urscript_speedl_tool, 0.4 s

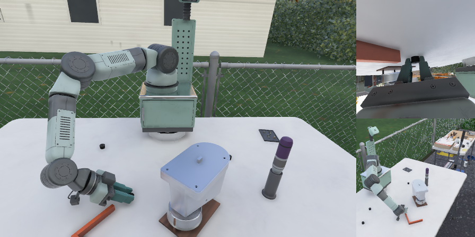R -145 530 474, 71 64 28, -36 0 93, 22. Camera 551, 2 45 89, 100 -4 0

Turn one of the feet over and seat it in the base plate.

speedl(in_tool([-0.020, 0.007, -0.019, 0.00, 0.22, 0.00]), a=5)
rq_move(255)
